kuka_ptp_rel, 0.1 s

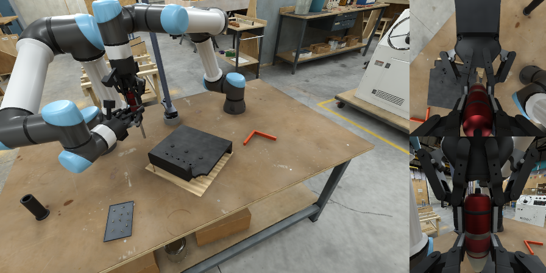R joints -11 12 99 21 56 0, 363 -205 337, -70 71 1, 71 70 0, 37. L joints 53 26 54 81 90 8, 358 -200 382, 1 -1 -100, -71 -71 0, 37. Camera 1076 -218 724, -72 29 -63, 41 91 -5

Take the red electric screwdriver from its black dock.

R: PTP_REL {A1 -0.01, A2 -0.02, A3 -0.04, A4 -0.02, A5 -0.01, A6 0.06}
R: GRIP(55.1)
L: GRIP(27.1)
